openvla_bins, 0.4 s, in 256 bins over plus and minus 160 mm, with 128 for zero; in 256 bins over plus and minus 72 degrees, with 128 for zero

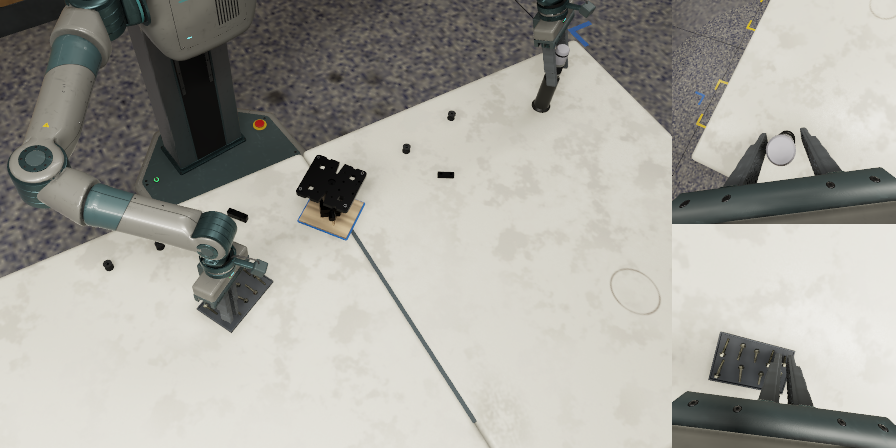R -222 184 1445, -1 63 77, -44 69 -57, 10. L 543 -373 1700, 28 65 71, -53 72 -45, 60. Base. Camera 2128, 1 -53 -85

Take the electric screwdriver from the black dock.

128 128 128 128 128 128 20 128 128 128 128 128 128 44 128 128 128
